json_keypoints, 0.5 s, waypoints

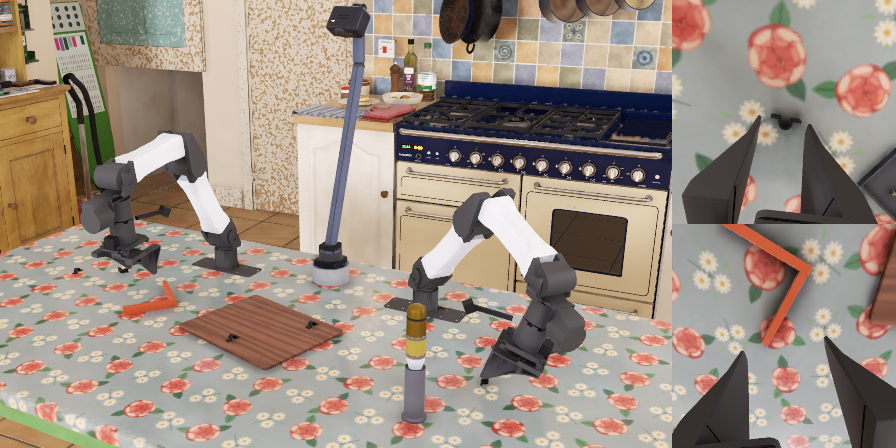R 398 -294 880, -9 -1 -100, -2 100 -1, 75. L 332 552 795, 6 -35 -94, -99 -13 -1, 44. Camera 1764 1012 1600, -83 -47 -32, -49 87 -1
{"right": {"points": [408.6, -293.3, 999.6, 399.4, -341.7, 880.3, 397.2, -246.8, 879.8]}, "left": {"points": [324.7, 593.8, 907.3, 300.2, 547.6, 794.7, 363.4, 556.1, 795.5]}}

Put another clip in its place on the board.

{"right": {"points": [408.5, -293.1, 999.6, 399.5, -341.5, 880.3, 397.2, -246.6, 879.8]}, "left": {"points": [322.6, 592.8, 887.8, 297.2, 546.2, 775.6, 360.7, 553.3, 776.4]}}
